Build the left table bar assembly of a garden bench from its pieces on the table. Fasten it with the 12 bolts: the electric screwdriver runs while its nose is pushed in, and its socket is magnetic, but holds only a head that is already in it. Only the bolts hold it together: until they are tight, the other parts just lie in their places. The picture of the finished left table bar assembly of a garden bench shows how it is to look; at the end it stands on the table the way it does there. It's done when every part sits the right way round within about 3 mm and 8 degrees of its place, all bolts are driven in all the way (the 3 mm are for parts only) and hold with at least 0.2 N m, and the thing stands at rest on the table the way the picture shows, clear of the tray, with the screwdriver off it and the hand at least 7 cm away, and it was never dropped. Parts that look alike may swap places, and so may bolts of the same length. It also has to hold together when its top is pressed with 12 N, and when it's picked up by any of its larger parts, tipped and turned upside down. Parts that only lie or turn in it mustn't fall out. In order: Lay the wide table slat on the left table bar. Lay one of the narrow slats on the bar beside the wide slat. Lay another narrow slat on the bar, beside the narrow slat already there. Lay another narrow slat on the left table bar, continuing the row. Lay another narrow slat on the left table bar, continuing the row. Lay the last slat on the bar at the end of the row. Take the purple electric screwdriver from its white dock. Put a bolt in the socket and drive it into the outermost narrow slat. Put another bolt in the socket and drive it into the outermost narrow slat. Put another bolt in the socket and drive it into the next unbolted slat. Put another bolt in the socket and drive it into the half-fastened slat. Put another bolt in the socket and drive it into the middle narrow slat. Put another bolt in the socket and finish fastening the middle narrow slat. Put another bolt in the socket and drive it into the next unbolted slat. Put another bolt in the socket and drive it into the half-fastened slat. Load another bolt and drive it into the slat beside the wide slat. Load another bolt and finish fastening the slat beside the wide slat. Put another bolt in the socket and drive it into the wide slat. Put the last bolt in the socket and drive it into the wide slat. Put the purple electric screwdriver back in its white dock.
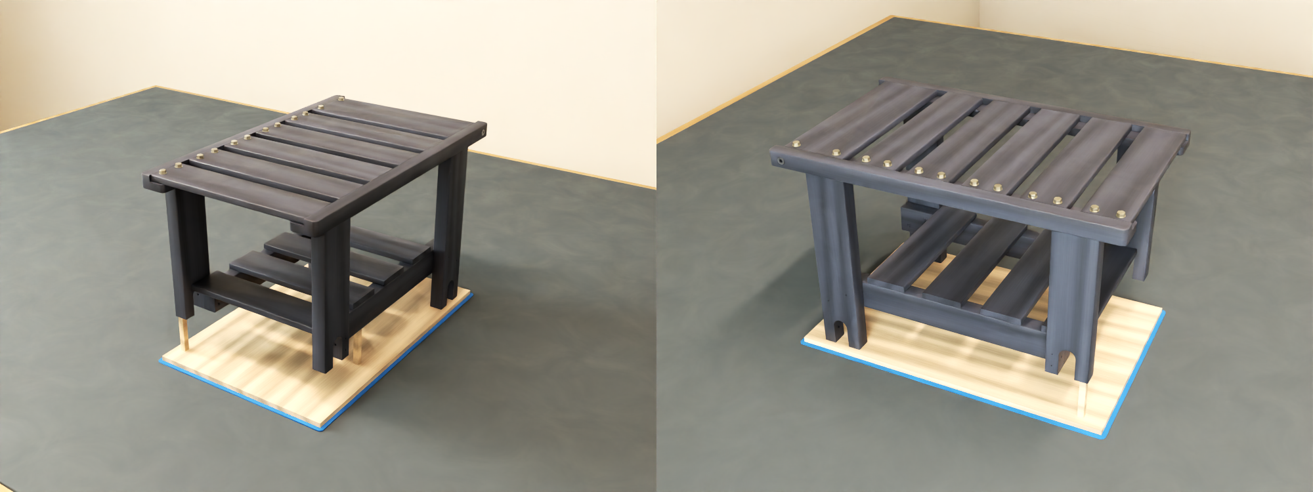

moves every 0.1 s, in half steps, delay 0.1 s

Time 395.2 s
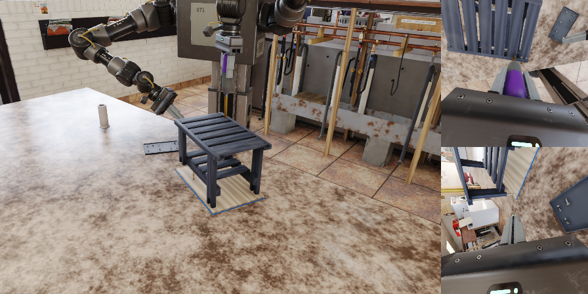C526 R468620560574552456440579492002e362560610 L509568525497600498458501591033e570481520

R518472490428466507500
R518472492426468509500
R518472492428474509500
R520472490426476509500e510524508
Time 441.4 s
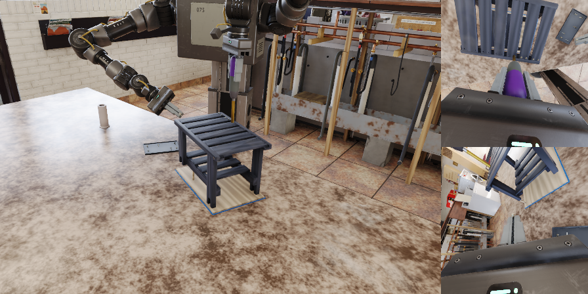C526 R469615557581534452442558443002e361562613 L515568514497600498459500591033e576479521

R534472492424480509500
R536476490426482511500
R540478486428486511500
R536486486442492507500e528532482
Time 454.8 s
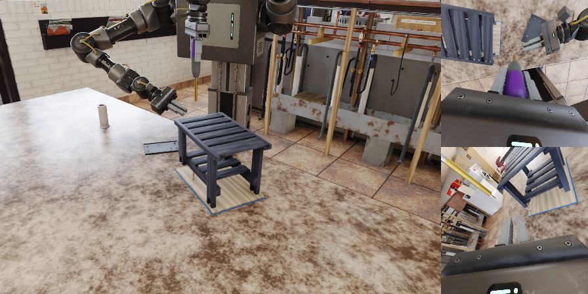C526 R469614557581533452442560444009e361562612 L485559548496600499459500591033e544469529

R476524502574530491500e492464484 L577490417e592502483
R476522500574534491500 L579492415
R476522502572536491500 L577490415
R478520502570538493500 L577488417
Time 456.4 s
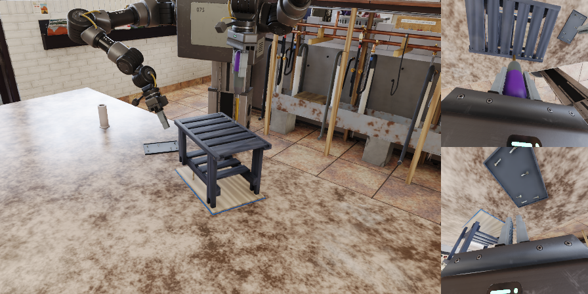C526 R452632558537590478518516597009e372538586 L518563510496600499459500591033e580478523

R476524506540570510500 L498502500
R478524502536572512500
R480526504534574514500 L500500500
R482528502530572516500 L500500502
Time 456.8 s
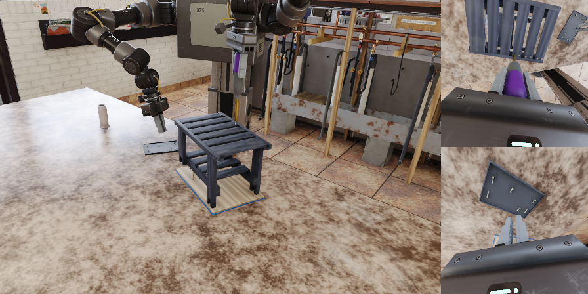C526 R447637559522597487562497579009e380536577 L518564510496600499459500591033e579478522

R480530504528574518500e554502457 L498502502
R482532504524574520500 L500504502e498498500
R484532504520572520500 L500504502
R490530504514556516500 L500502502
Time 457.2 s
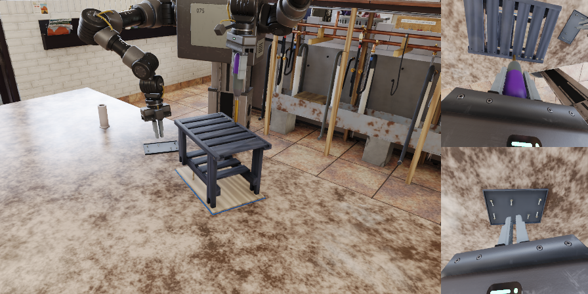C526 R444642560507600496589495544009e387537571 L518564510496600498459500591033e579479522

R494528504508538512500 L500502502
R498518502502518506500
hold
L500498502
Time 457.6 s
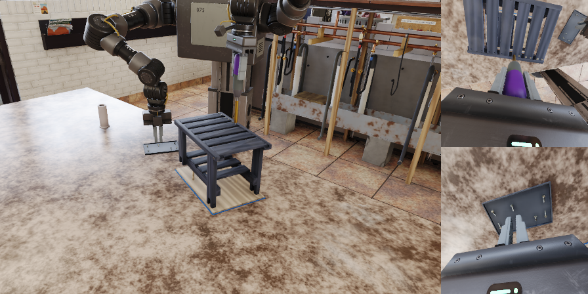C526 R443647560500600500598500522009e394542568 L518565510496600499459500591033e579478522

R500498500500500500500
hold
hold
hold
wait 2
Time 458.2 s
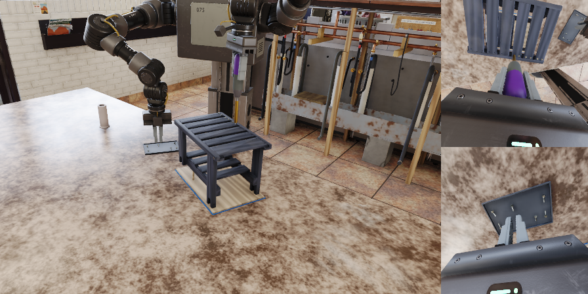C526 R443647560500600500598500522009e394541568 L518565510496600498459500591033e579478522

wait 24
R500506504 L500500500
R498514506e496520506 L500504500
R498522510 L500508502
R496524512e490534514 L500510502
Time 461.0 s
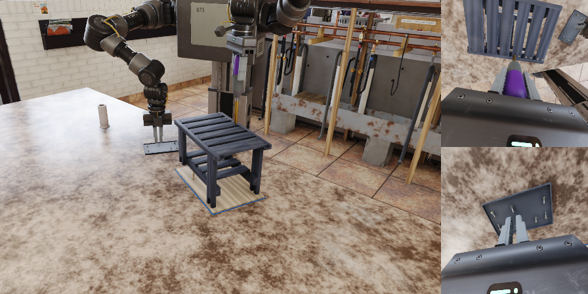C526 R443649561500600500597500522009e393544569 L518566510496600498459500591033e579479522

R496520510 L500512502
R496514504 L500512500
R498510502
R500508500
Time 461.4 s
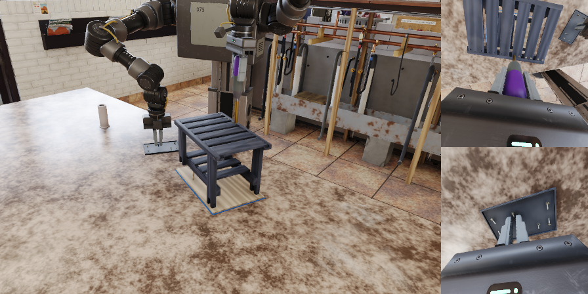C526 R442652562500600500597500522009e392548570 L517566510497600498459501591033e579479521

R500508500
R500506498 L500510500
R500504498
R500504498500500500491 L500510500
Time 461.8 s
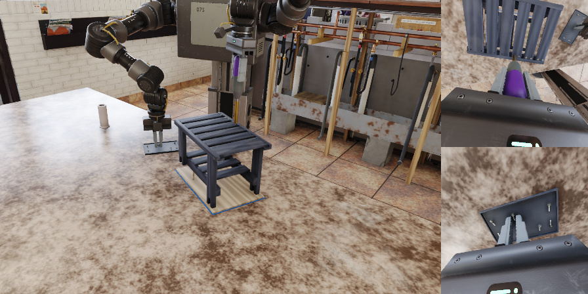C526 R442654562500600500598500522009e392549570 L517567510496600498459500591033e579479521

hold
L500510500
hold
R500502500
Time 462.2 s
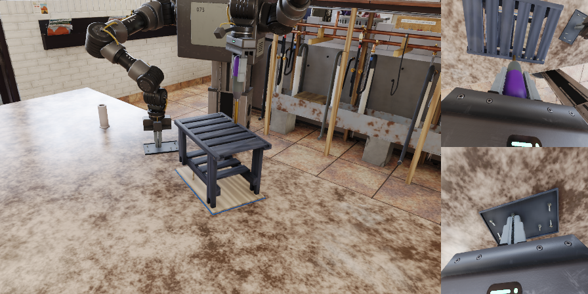C526 R442654562500600500598500522002e392549570 L517567510497600498459501591033e578479521

hold
L500510500
hold
hold
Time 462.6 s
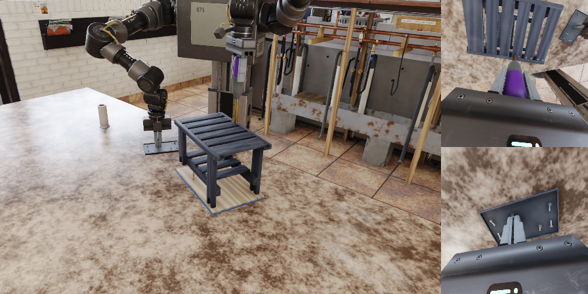C526 R442654562500600500598500522002e392549570 L517567510497600498459501591033e578479521

R502496500500496500500
R502486500498490498500
R506472498494474492500 L500510498
R510462496490454486500
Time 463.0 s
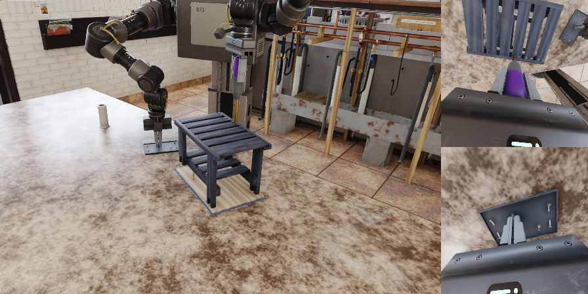C526 R442652562501600499596500527002e391547571 L517567510497600498459500591033e578479521

R516460496484436482500
R520462496480428480500 L502510500
R522464496476426482500
R522468494472426484500e454488538 L500510500
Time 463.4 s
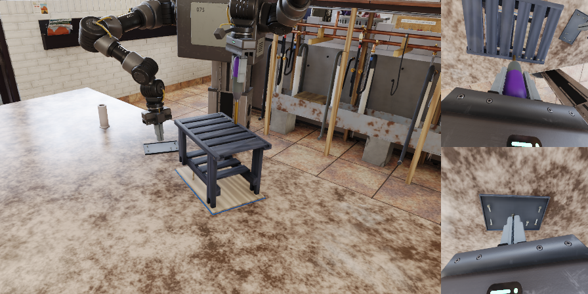C526 R445645562513599492580494560002e384544575 L517567510497600498459500591033e578480521

R522470494468428486500
R522474496466428486500 L500510500
R522474496462428488500
R520474496460430490500
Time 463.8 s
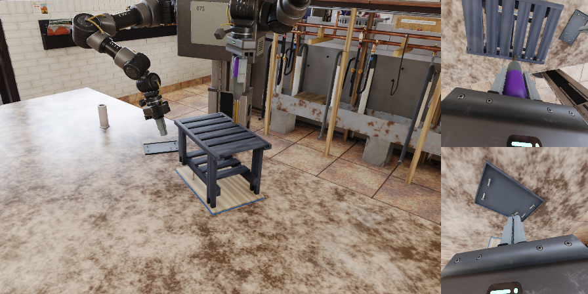C526 R450639561529594482541504591002e375543583 L517567510496600498459500591033e578479521

R520472494458434492500e464510544 L500510500
R522472496456434494500
R522472494452436496500 L500510500
R522474494448438496500
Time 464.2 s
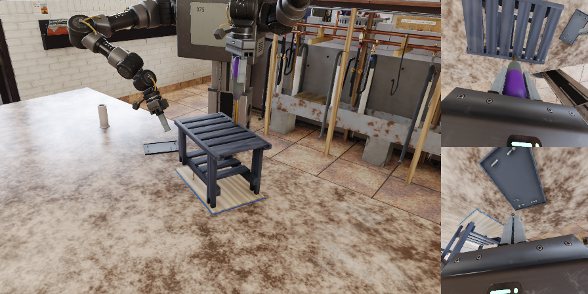C526 R454633560546585473492534594002e367546594 L517567510497600498459500591033e578480521

R522474496446440497500e474522546
R522474496442442499500 L500510500
R522476496440446501500
R522476496438448501500 L500510500
